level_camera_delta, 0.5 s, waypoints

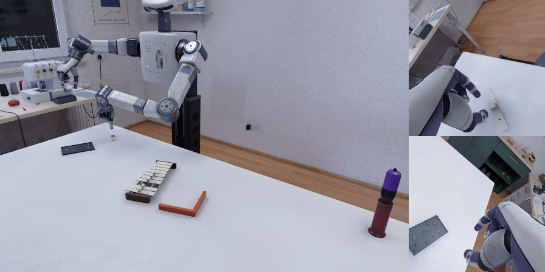R -651 325 1404, 0 100 0, -59 0 -80, 23, tips 15 20 124, 15 73 125, 6 44 74, -10 40 66, -21 39 60. L -494 549 1476, 0 100 0, 33 0 -94, 14, tips 15 -27 124, 15 -67 125, 6 -44 74, -9 -40 66, -21 -39 59. Base. Camera 617, 0 38 93, 100 -1 0

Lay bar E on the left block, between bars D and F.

Rt500500500i500500500m500500500r500500500l500500500 L500551502500501499501t500500500i499500500m500500500r500500499l500500500 B500500500
